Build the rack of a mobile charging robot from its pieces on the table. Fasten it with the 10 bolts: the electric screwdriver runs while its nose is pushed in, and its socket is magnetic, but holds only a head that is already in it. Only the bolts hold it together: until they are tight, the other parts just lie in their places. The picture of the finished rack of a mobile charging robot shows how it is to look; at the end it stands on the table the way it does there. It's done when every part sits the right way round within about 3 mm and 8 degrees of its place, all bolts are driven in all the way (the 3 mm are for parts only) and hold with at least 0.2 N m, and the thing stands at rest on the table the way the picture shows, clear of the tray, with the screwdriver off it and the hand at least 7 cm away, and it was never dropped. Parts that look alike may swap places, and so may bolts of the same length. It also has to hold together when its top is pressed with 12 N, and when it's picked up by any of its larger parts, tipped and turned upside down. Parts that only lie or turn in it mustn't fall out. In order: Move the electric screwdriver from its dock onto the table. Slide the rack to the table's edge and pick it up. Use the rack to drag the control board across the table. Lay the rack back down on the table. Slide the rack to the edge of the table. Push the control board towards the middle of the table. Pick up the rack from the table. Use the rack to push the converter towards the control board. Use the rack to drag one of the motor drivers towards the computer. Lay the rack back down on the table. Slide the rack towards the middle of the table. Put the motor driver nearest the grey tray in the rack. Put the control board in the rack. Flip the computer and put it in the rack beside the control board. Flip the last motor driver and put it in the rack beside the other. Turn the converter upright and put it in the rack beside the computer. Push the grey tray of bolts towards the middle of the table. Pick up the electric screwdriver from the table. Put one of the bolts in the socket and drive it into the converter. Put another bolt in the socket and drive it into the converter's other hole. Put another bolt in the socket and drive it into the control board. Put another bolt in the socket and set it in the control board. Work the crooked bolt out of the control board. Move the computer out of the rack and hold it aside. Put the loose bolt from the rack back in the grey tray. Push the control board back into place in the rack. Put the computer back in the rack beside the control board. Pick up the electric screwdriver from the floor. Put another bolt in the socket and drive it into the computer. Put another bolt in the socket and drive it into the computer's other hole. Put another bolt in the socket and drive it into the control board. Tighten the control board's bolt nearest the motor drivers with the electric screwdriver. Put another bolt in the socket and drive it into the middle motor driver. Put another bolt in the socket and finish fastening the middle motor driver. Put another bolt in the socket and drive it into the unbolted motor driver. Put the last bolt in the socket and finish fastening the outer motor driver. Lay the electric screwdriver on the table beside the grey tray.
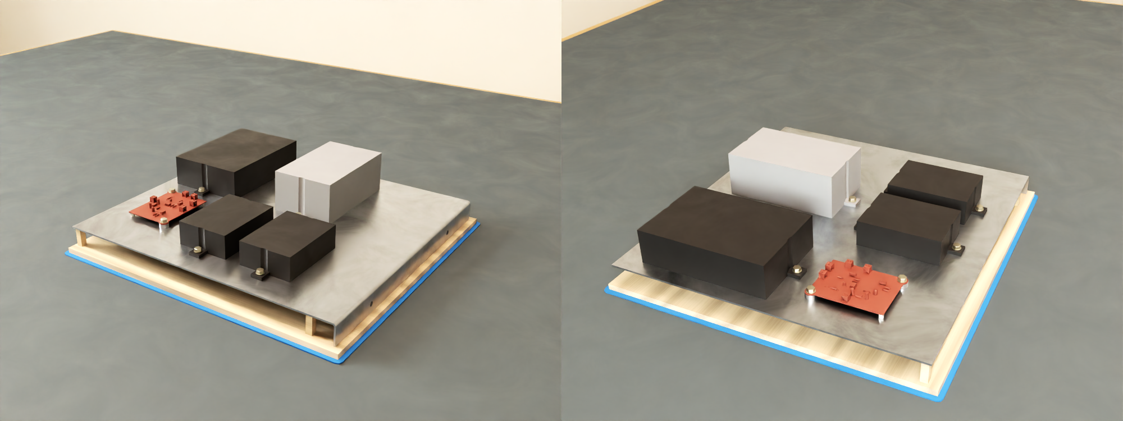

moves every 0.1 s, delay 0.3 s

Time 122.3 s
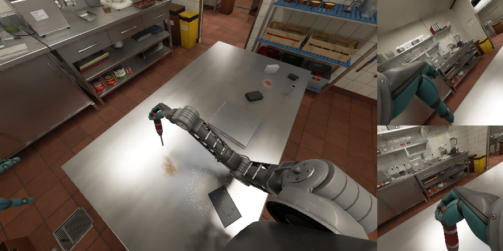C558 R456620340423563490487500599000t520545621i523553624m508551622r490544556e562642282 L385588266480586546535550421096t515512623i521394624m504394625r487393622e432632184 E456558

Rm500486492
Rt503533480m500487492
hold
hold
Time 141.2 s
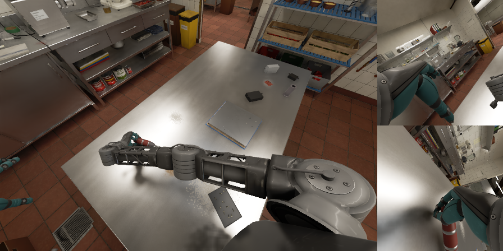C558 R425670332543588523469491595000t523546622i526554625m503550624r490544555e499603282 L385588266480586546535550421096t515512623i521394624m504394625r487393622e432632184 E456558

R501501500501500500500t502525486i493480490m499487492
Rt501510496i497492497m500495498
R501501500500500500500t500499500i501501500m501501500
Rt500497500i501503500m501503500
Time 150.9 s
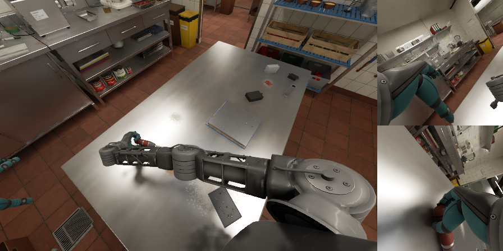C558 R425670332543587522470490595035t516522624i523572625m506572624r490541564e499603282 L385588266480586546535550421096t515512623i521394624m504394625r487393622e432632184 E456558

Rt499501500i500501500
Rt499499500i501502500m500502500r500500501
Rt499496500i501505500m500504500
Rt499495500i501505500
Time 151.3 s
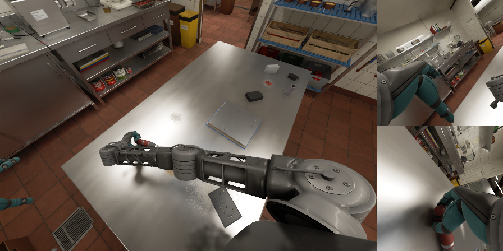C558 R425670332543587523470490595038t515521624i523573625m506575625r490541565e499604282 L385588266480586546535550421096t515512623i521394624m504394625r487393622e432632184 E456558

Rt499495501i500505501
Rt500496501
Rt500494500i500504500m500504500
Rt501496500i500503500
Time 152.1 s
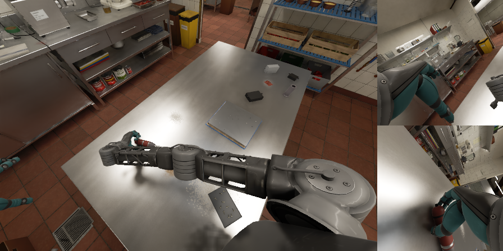C558 R425670333543587523470490595057t515511624i524583625m506583625r490541566e499604282 L385588266480586546535550421096t515512623i521394624m504394625r487393622e432632184 E456558

R497473500e505494518
R498470499e505490521
R500469501e506488524
R503469501500500500500e508488525
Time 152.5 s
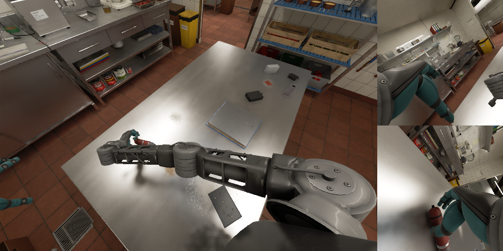C558 R425666332543587523470490595058t515510624i524583626m506583625r490541566e500603285 L385588266480586546535550421096t515512623i521394624m504394625r487393622e432632184 E456558

R508470502500497502500
R513470503500492505500
R519471505499489508500e541504544
R525467508499487510500
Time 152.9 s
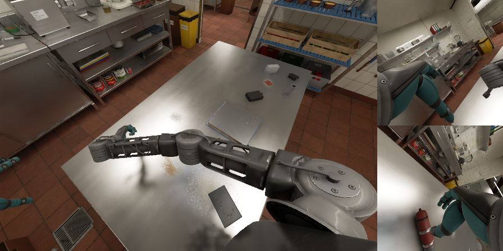C558 R424657332542588524468489594058t515510624i524583626m506583625r490541566e502604295 L385592265479586546536550421096t515512623i521394624m504394625r487393622e433637184 E456558

R529463510500485510500
R531461511500484511500
R531461511499484511500
R532461511499485511500
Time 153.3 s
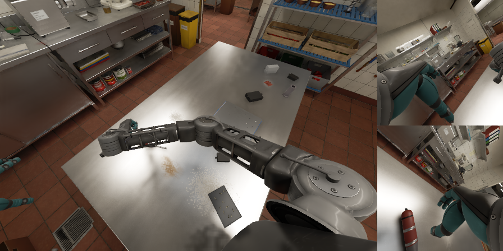C558 R433640335527592529455485588058t515510624i524583626m506583625r490541566e519601311 L385588266480586546535550421096t515512623i521394624m504394625r487393622e432632184 E456558

R532462511500485511500
R531462511500484511500
R531463512500484511500
R531462512500484511500
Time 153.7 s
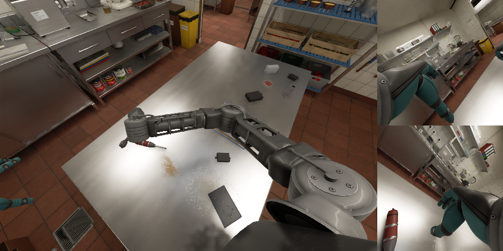C558 R445624339505594533440477576058t515510624i524583626m506583625r490541566e543600325 L385588266480586546535550421096t515512623i521394624m504394625r487393622e432632183 E456558

R531463512500484511500
R530463512499484512500
R530464512499485512500
R529465512499485511500
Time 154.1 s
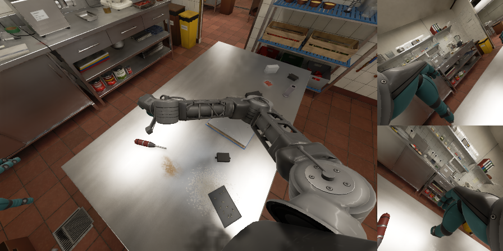C558 R457609343483593532428466560058t515510624i524583626m506583625r490541566e568595330 L385588266480586546535550421096t515512623i521394624m504394625r487393622e432633183 E456558

R526469510500487509500
R518477508500490507500
R511486504500494505500
R505494502
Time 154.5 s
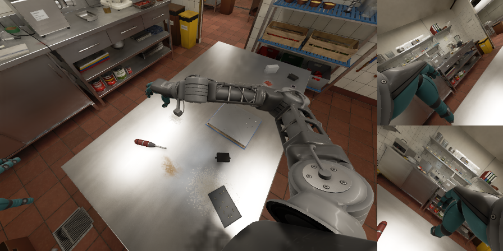C558 R468594348462589526423454544058t515510624i524583626m506583625r490541566e592585329 L385588266480586546535550421096t515512623i521394624m504394625r487393622e432632183 E456558

hold
hold
hold
hold
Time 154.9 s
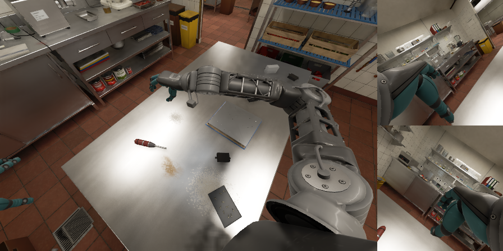C558 R472589349455586523423449538058t515510624i524583626m506583625r490541566e602578326 L385588266480586546535550421096t515512623i521394624m504394625r487393622e432633183 E456558

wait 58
Rt500496501i499505501m500502501r500499502
Rt500489501i499512501m499509501r500499519
Rt500482500i498517500m498517501r498515544
Rt500482498i498515498m498519500r498547552
Ri498510498m499514499r498560535
Rr500546511
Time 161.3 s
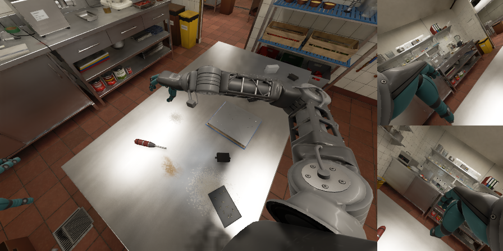C558 R472589349455586523423450538067t515506625i523589627m506586626r490539571e602578326 L385588266480586546535550421096t515512623i521394624m504394625r487393622e432632184 E456558

Rr500524499
Rr500512498
hold
hold
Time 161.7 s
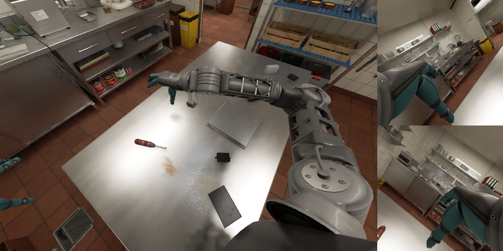C558 R472589349455586523423450538096t515488623i521605624m504605625r488595624e602578326 L385588266480586546535550421096t515512623i521394624m504394625r487393622e432632184 E456558

hold
E498500
E483495
E455486
E423476
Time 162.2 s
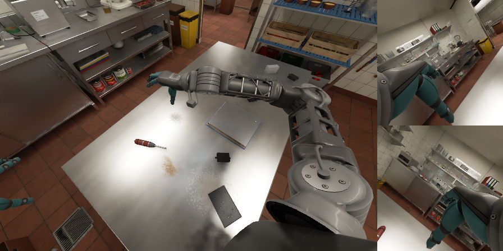C558 R472589349455586523423450538096t515488623i521606624m504606625r488607622e602578326 L385588266480586546535550421096t515512623i521394624m504394625r487393622e432632184 E456558

E402470
E403471
E427478
hold
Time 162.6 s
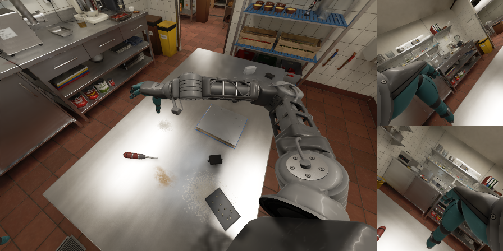C556 R455593342452586516418450526096t515488623i521606624m504606625r488607622e587583340 L382593246473586542547550427096t515512623i521394624m504394625r487393622e442637172 E445554

hold
hold
hold
hold
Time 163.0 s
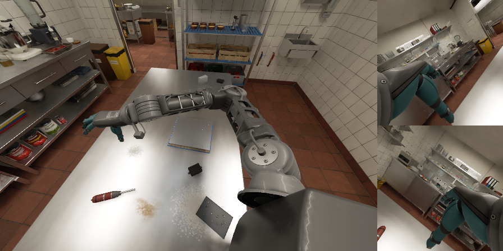C549 R418593323450586499414450497096t515488623i521606624m504606625r488607622e543583364 L380592208461586531568550447096t515512623i521394624m504394625r487393622e460637158 E427549

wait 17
R500500501500500499500
R502503508501499498500
R504507517502497496500
R508514529504496492500
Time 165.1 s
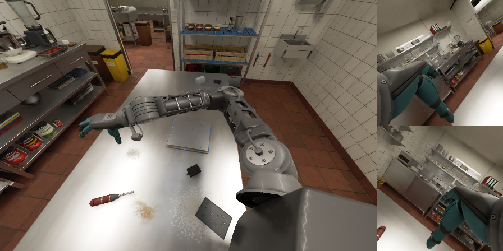C549 R416593321450586498414450496096t515488623i521606624m504606625r488607622e541583365 L381592206460586530569550448096t515512623i521394624m504394625r487393622e462637157 E427549

R510518537506495490500
R511521543506494488500
R511521544506494488500
R513521544507494488500
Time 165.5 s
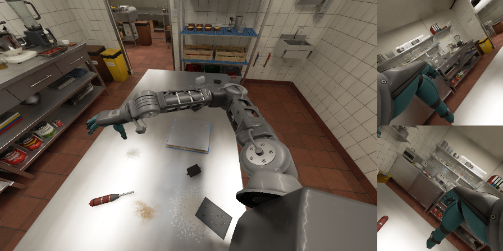C549 R418597330457590500410457490096t515488623i521606624m504606625r488607622e544580365 L381592206460586530569550448096t515512623i521394624m504394625r487393622e462637157 E427549

R515522543508494487500
R517523542508493486500
R519523541508493486500
R522524538506496487500
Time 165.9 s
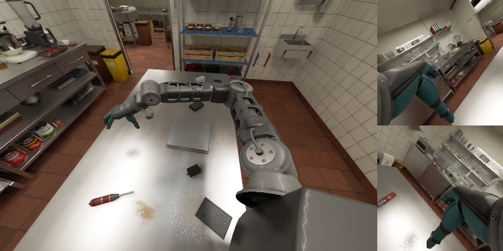C549 R424606348473596505406474479096t515488623i521606624m504606625r488607622e548577365 L381592206460586530569550448096t515512623i521394624m504394625r487393622e462637157 E427549

R525525536504500487500
R528525533501506489500
R530525531498511491500
R534525528496515492500
